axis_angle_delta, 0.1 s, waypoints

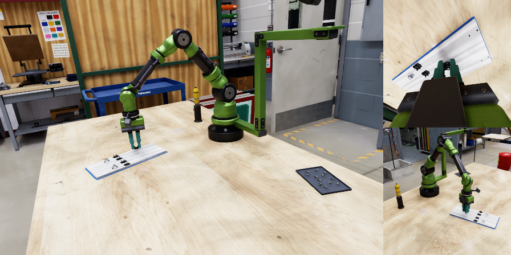R 425 -46 44, 0 0 -100, -98 19 0, 17. Camera 621 1013 473, -38 -86 -33, -90 43 -8

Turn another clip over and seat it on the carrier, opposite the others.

position: -1.6 0.8 0.0; rotation: 0.00 0.00 1.00 26.0; gripper: 1.1
